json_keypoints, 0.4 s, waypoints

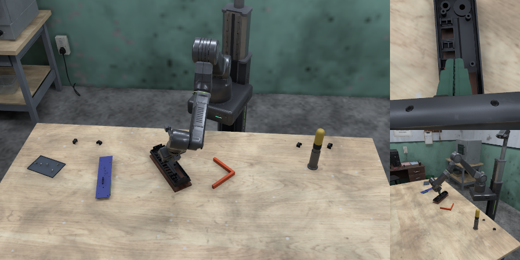R 585 9 96, -29 -42 -86, -84 55 2, 0. Base. Camera 1696 740 1344, -68 -37 -64, -46 89 -2
{"arm": {"points": [619.8, 58.9, 199.0, 593.5, 3.0, 95.6, 576.4, 14.2, 95.9]}, "base": [0.0, 0.0, 0.000]}

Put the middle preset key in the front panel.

{"arm": {"points": [619.9, 60.0, 181.5, 594.4, 4.6, 77.6, 577.3, 16.0, 77.8]}}
